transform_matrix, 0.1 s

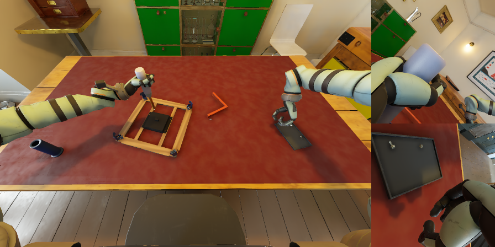R 494 -427 55, -5 37 -93, -84 -51 -16, 2, tips 15 29 91, 15 50 91, 5 37 62. L 537 107 248, -29 -95 8, -95 29 -9, 0, tips 31 -55 85, 16 -29 61, 5 -28 60. Base. Head 0 46. Camera 169 0 541, 55 0 -84, 0 -100 0
right matrix: 0.537 -0.842 -0.046 0.494 -0.776 -0.514 0.366 -0.427 -0.332 -0.161 -0.930 0.055; gripper: 0.002; thumb: 0.015 0.029 0.091; index: 0.015 0.050 0.091; middle: 0.005 0.037 0.062
left matrix: -0.059 -0.954 -0.294 0.537 0.106 0.286 -0.952 0.107 0.993 -0.088 0.085 0.248; gripper: 0.000; thumb: 0.031 -0.055 0.085; index: 0.016 -0.029 0.061; middle: 0.005 -0.028 0.060
base: 0.000 0.000 0.000
head: -0.002 0.802

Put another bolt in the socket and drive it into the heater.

right matrix: 0.656 -0.752 -0.063 0.500 -0.735 -0.655 0.178 -0.478 -0.175 -0.070 -0.982 0.053; thumb: 0.015 0.030 0.090
left matrix: -0.049 -0.967 -0.251 0.557 0.079 0.247 -0.966 0.141 0.996 -0.067 0.064 0.235; thumb: 0.028 -0.061 0.082; index: 0.017 -0.037 0.045; middle: 0.005 -0.038 0.048
head: -0.004 0.802
